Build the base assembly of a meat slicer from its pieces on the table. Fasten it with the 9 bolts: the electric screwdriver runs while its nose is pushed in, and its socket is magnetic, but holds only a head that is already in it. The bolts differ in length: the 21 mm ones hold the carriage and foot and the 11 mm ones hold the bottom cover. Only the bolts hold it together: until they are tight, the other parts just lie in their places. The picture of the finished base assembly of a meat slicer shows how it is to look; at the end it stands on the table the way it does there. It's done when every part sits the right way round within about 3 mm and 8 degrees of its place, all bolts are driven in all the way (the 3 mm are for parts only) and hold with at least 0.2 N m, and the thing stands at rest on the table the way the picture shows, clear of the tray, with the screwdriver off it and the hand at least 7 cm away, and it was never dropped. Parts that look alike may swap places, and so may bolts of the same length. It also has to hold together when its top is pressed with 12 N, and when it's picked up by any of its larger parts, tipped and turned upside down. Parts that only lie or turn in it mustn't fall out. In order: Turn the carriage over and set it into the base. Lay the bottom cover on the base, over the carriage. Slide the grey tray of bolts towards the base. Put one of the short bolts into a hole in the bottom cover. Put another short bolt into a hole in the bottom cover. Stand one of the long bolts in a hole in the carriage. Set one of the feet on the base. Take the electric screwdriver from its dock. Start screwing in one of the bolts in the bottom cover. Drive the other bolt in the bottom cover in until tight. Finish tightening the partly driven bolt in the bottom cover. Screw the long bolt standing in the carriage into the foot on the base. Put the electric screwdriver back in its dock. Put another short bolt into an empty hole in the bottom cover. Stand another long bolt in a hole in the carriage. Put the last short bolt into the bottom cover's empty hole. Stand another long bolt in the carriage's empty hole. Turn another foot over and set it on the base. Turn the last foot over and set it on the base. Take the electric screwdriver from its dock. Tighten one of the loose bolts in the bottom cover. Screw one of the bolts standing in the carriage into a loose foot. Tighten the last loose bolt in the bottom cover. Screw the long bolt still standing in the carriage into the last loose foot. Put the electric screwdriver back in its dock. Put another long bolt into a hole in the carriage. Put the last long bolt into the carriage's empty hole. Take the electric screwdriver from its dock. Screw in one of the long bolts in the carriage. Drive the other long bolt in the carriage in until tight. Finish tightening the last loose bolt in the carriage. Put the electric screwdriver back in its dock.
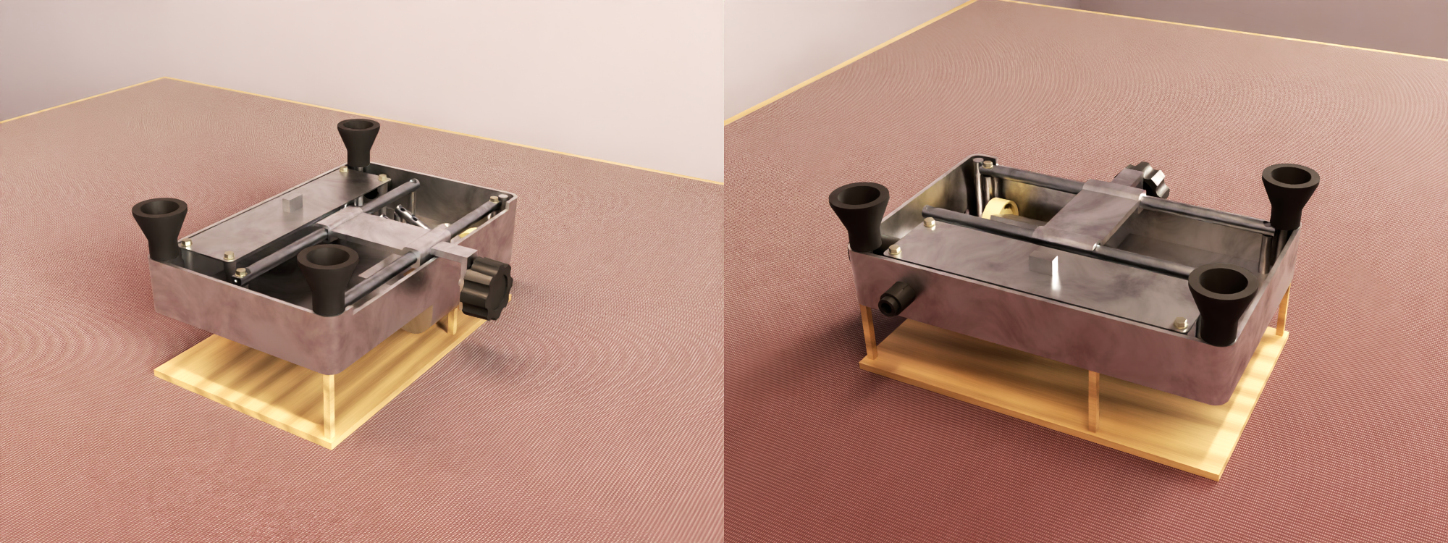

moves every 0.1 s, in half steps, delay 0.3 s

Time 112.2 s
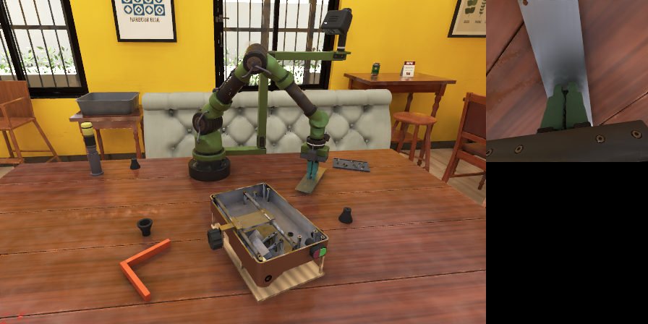C524 R567626498500600500588500452007e510519489

R473434424500546502500
R472440416500552502500
R470446410500554500500
R468452406500554500500
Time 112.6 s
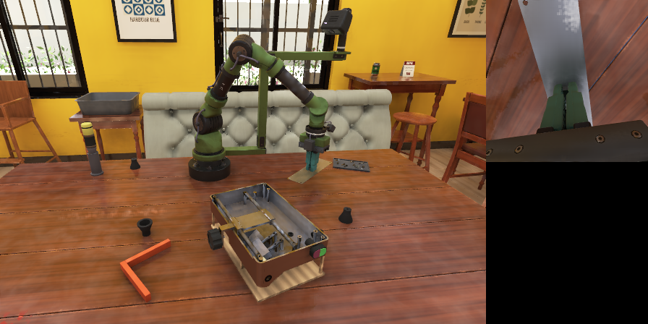C524 R562612486500600500573500432007e499512490

R468456406498554500500
R468462406498556500500
R467466404500558500500
R467470402500560500500
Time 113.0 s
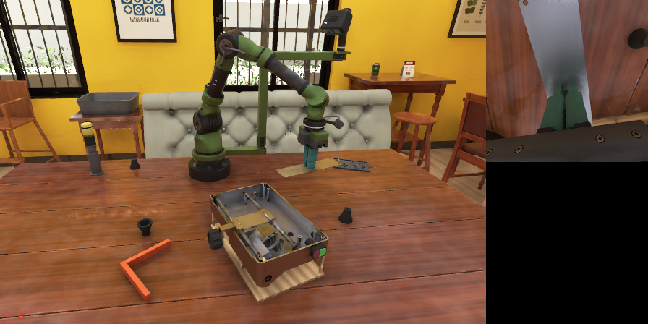C524 R555601466500600501539501408007e491508491

R467474401500560500500
R464480399498560500500
R462486399498560500500e501518461
R464492399500560500500
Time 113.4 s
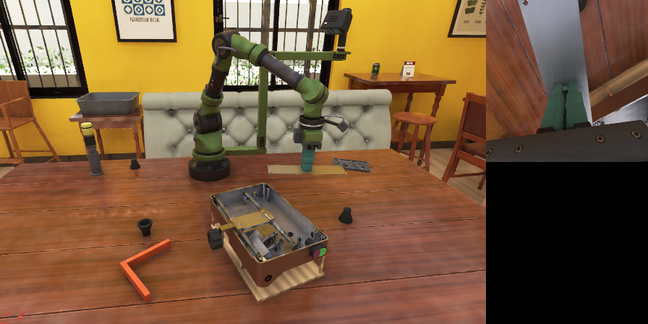C524 R547593445500600501494501400007e488508488

R464498399500560500500
R466506399498560500500
R469516400498558500500
R470522410500552500500
